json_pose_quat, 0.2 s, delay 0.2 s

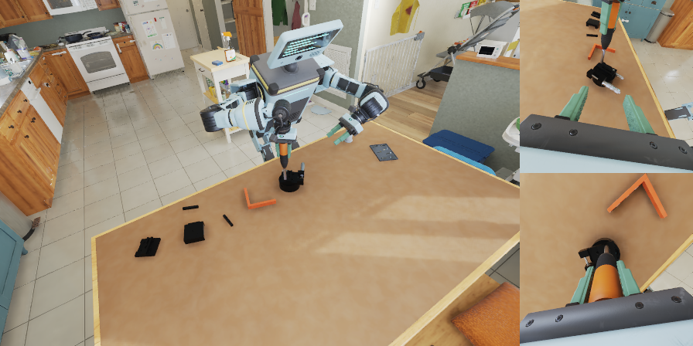R 495 -300 971, 0 -1 -100, -71 -71 0, 36. L 535 -56 977, -22 -82 -53, -97 26 0, 60. Base. Camera 1269 -785 1617, -71 33 -63, 49 86 -11
{"right": {"position": [0.495, -0.300, 0.971], "rotation": [0.002, 0.924, -0.382, 0.002], "gripper": 0.036}, "left": {"position": [0.535, -0.056, 0.977], "rotation": [0.382, 0.534, -0.694, 0.295], "gripper": 0.060}, "base": [0.000, 0.000, 0.000]}

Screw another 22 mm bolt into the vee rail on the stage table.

{"right": {"position": [0.495, -0.300, 0.967], "rotation": [0.001, 0.924, -0.382, 0.000], "gripper": 0.026}, "left": {"position": [0.536, -0.056, 0.976]}}
